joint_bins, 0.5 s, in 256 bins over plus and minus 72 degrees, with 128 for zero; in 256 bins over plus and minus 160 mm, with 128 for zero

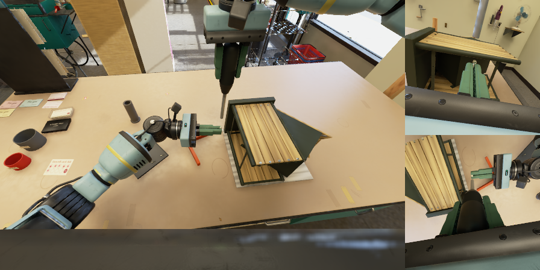R joints 133 17 -87 80 106 -101 59, 519 -60 376, 1 0 -100, -11 99 0, 36. L joints 60 19 -46 82 -58 52 -82, 511 -52 171, -2 -100 0, -100 2 0, 2. Torso joints 432. Base. Head 0 52. Camera 175 0 575, 62 0 -79, 0 -100 0

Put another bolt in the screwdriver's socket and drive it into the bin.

128 128 128 128 128 128 128 60 133 129 127 132 127 126 136 11 128 128 128 128 128 128
